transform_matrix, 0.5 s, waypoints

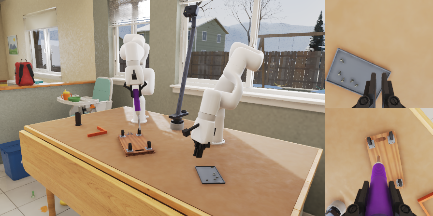R 423 13 304, 9 22 -97, 72 -69 -9, 31. L 460 450 95, 19 -8 -98, -37 -93 1, 9. Camera 1305 929 500, -76 -62 -21, -64 77 2
right matrix: 0.692 0.716 0.085 0.423 0.688 -0.691 0.220 0.013 0.217 -0.094 -0.972 0.304; gripper: 0.031
left matrix: 0.910 -0.366 0.194 0.460 -0.356 -0.931 -0.084 0.450 0.212 0.008 -0.977 0.095; gripper: 0.009

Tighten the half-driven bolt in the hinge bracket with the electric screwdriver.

right matrix: 0.899 0.438 0.016 0.369 0.438 -0.899 0.011 -0.111 0.020 -0.003 -1.000 0.296; gripper: 0.000
left matrix: 1.000 0.029 0.008 0.495 0.029 -1.000 -0.001 0.527 0.008 0.001 -1.000 0.059
